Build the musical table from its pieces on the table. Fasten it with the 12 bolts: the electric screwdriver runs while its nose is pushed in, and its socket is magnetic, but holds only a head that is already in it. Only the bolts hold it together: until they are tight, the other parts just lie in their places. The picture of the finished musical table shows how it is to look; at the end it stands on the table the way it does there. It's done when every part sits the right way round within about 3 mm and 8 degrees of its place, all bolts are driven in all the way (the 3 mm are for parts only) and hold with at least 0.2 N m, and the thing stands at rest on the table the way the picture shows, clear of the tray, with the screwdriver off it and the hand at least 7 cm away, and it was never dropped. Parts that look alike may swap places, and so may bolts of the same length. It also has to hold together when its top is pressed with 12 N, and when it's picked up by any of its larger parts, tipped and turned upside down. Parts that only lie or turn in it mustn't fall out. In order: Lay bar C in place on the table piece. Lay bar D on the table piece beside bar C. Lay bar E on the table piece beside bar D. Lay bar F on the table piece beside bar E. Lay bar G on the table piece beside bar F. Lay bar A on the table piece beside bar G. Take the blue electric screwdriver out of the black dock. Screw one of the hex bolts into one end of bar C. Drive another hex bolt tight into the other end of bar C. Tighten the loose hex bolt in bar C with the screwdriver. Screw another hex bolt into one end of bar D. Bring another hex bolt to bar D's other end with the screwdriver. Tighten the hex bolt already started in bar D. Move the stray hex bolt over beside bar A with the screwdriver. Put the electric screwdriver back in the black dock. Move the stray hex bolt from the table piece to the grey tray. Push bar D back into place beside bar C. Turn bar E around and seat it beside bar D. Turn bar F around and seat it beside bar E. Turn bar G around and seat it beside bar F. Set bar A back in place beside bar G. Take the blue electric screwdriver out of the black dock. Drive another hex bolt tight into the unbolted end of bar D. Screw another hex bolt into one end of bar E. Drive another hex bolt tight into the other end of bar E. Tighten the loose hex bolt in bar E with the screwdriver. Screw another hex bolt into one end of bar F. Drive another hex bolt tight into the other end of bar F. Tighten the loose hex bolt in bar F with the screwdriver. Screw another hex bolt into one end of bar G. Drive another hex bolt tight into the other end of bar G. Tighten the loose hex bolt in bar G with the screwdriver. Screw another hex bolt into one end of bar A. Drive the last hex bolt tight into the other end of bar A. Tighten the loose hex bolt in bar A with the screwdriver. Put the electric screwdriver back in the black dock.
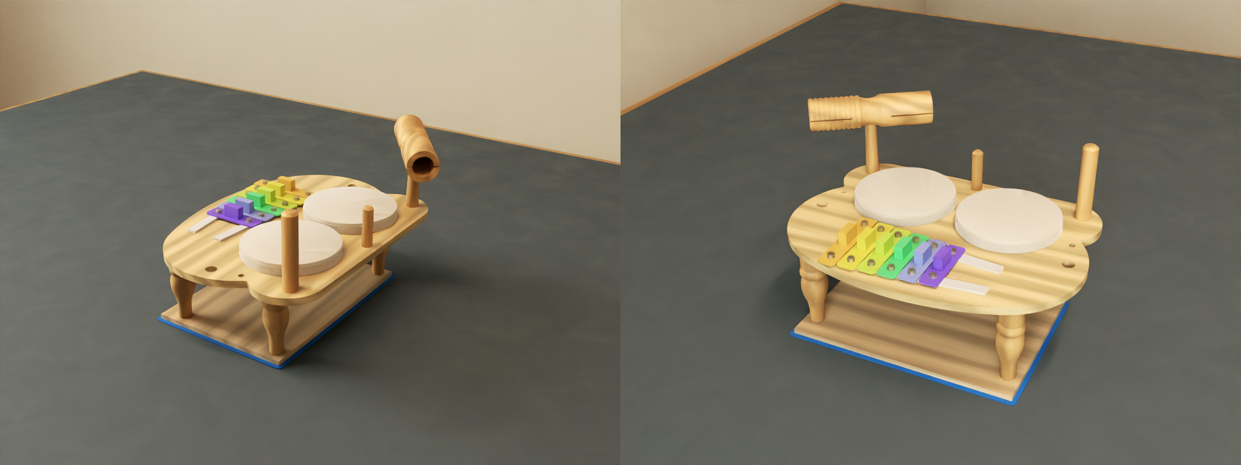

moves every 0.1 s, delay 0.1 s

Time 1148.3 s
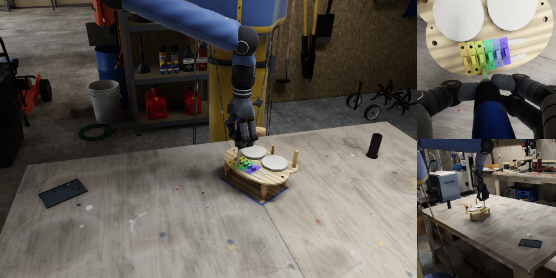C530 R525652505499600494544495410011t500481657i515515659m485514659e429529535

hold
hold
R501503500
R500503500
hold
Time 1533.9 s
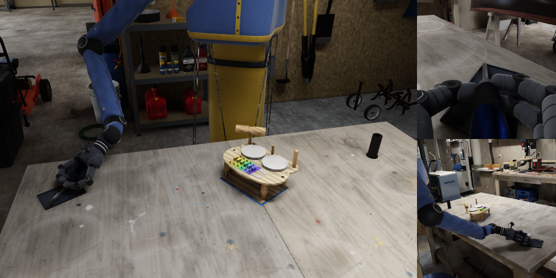C530 R369690495453535419414499550011t500481657i515515659m485513659e362603649

R501492516
R501490517
R500492513
R499494508
hold
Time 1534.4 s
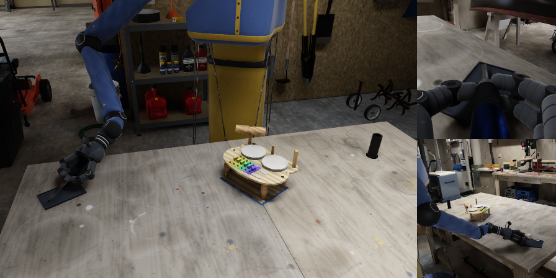C530 R369687501453536419414499550011t500481657i515515659m485513659e359600653

hold
R502498500
hold
hold
hold
hold
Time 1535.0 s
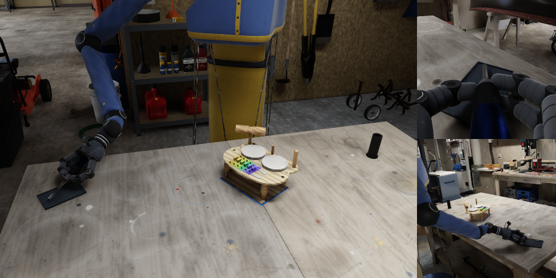C530 R369687502453536419414499550011t500481657i515515659m485513659e359599654

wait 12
R501497501
R502489501
R504480502500499500500e492489502
R515473505502496500500
R527471507505491499500
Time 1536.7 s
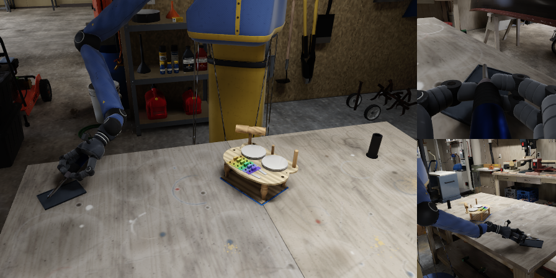C530 R370683502453536419413499550011t500481657i515515659m485513659e357597654

R538473507508486498500e479471511
R543477506509483497500
R547478505511480497500e478464506
R548479505513478498500
R546478504514476499500
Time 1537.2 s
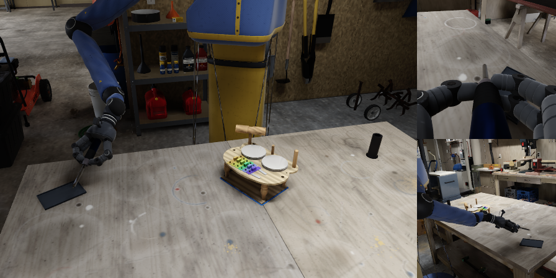C530 R393670505479550416403496522011t500481657i515514659m485513659e345579659

R543480502515475499500e484465491
R539480499515475500500
R538480498515475502500
R538482496515476503500e496482465
R541482493515476504500
